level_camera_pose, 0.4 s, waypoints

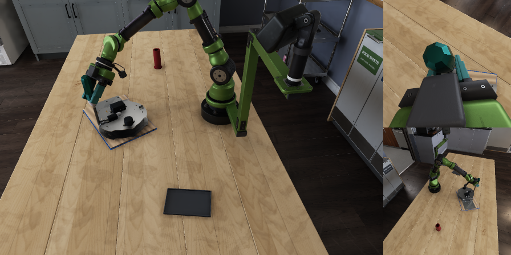R -378 581 837, -42 72 -55, -79 0 61, 38. Camera 765, 0 65 76, 100 0 0
R406645459458572445421500561038

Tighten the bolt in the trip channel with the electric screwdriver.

R406647459458573445421500561028
